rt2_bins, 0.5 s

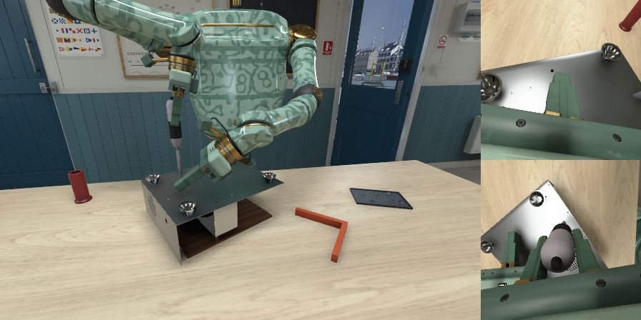R 371 -208 257, 7 -22 -97, -99 -10 -5, 31. L 503 -193 132, 2 -82 -57, -100 -2 0, 0. Base. Camera 980 -120 364, -93 13 -35, 14 99 -1

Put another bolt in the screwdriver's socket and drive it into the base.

0 128 128 128 128 128 128 207 128 128 128 128 128 128 255 128 128 128
